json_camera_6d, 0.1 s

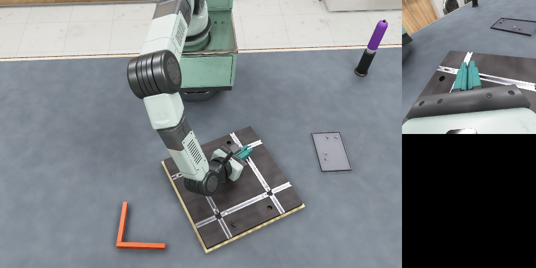R 140 54 1229, 62 -33 72, 74 55 -39, 6. Camera 1071, 0 -58 -81
{"arm": {"position": [0.140, 0.054, 1.229], "rotation": [0.264, -0.772, -0.579, 0.742, 0.546, -0.390], "gripper": 0.006}}

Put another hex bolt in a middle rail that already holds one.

{"arm": {"position": [0.139, 0.055, 1.230], "rotation": [0.264, -0.772, -0.578, 0.742, 0.545, -0.390], "gripper": 0.006}}
